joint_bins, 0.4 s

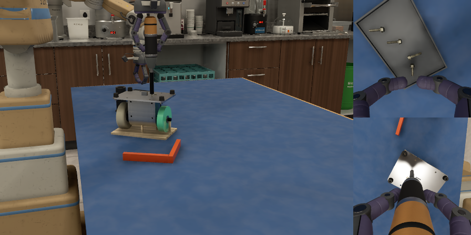R joints 123 44 -122 98 -78 21 -32, 405 -358 1031, 0 1 -100, -99 13 0, 29, tips 0 -23 146, 0 23 146. L joints 82 12 -121 45 -60 15 56, 491 260 802, 1 0 -100, -26 96 0, 12, tips 0 14 130, 0 -14 131. Torso joints 543. Base. Camera 157 -1473 1139, 27 92 -27, 96 -28 0

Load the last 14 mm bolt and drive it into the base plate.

133 126 116 130 138 130 131 29 128 128 128 128 128 128 127 128 128 127 128 128 128 24 128 128 128 128 128 128 129 128 128 128
